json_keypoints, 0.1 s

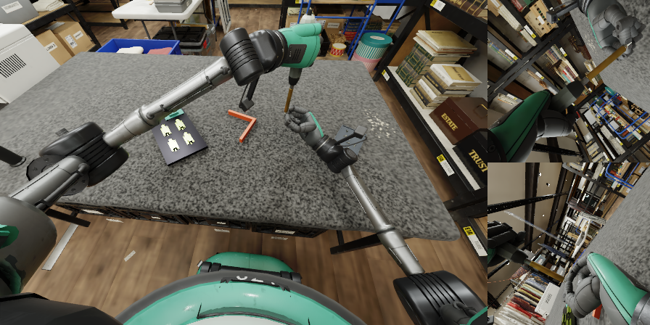R 551 -62 162, 2 97 25, 100 -3 3, 0, tips 18 41 106, 19 53 107, 7 45 63, -10 43 56, -22 42 51. L 613 -70 332, 100 -7 -6, 8 99 15, 0, tips 34 -64 103, 20 -39 66, 5 -38 66, -9 -34 63, -21 -32 60. Base. Camera 137 8 509, 55 7 -83, 10 -99 -1
{"right": {"points": [547.9, -177.8, 131.6, 540.8, -61.4, 161.6, 560.8, -62.0, 162.2], "thumb": [18.4, 40.9, 105.7], "index": [19.0, 53.3, 107.4], "middle": [6.6, 44.9, 62.8], "ring": [-10.0, 42.7, 56.3], "little": [-21.8, 42.0, 51.3]}, "left": {"points": [493.3, -62.1, 338.9, 613.6, -60.4, 333.1, 612.1, -80.2, 330.2], "thumb": [34.5, -64.2, 102.7], "index": [20.3, -39.3, 66.1], "middle": [5.4, -38.0, 66.3], "ring": [-9.5, -33.6, 62.5], "little": [-21.2, -31.9, 60.2]}, "base": [0.0, 0.0, 0.000]}

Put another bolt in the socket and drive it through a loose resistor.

{"right": {"points": [548.1, -176.6, 133.0, 540.9, -60.2, 163.0, 560.9, -60.8, 163.6], "thumb": [18.2, 44.6, 103.7], "index": [19.5, 49.6, 105.4], "middle": [6.5, 44.9, 63.4], "ring": [-10.2, 42.1, 56.8], "little": [-21.2, 41.5, 51.7]}, "left": {"points": [493.1, -62.0, 340.0, 613.3, -60.4, 333.5, 611.8, -80.1, 330.6], "thumb": [34.0, -65.3, 102.0], "index": [21.0, -46.4, 57.2], "middle": [5.0, -45.1, 58.4], "ring": [-10.3, -40.6, 53.6], "little": [-22.3, -38.9, 48.3]}, "base": [0.0, 0.1, 0.000]}
